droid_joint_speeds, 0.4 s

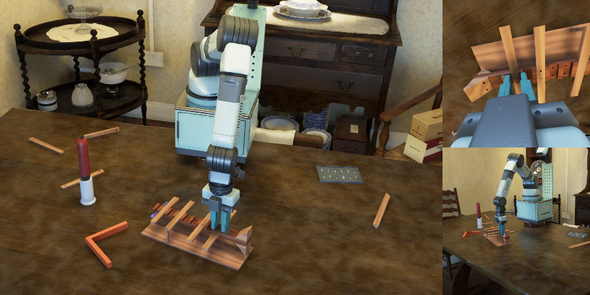R joints -27 53 -13 103 26 26 10, 460 112 70, 1 1 -100, -25 -97 -2, 21. Camera 1684 339 1072, -84 -16 -51, -21 98 4

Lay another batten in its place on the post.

[-0.01, -0.03, -0.01, 0.01, -0.01, 0.02, 0.01, 0.43]
